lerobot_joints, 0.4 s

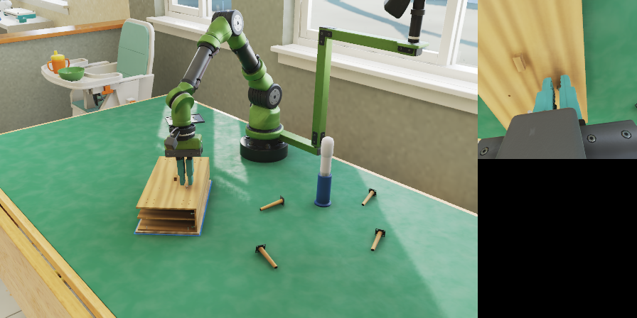R joints -4 30 16 96 -20 60 138, 434 148 99, 3 10 -99, -72 69 5, 11. Camera 1105 1139 717, -59 -68 -42, -76 66 0
{"j1.pos": -4.3, "j2.pos": 30.2, "j3.pos": 15.9, "j4.pos": 96.0, "j5.pos": -20.0, "j6.pos": 59.9, "j7.pos": 137.8, "grip.pos": 12}

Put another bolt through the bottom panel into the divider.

{"j1.pos": -1.3, "j2.pos": 25.2, "j3.pos": 15.9, "j4.pos": 100.8, "j5.pos": -18.4, "j6.pos": 61.0, "j7.pos": 134.5, "grip.pos": 12}
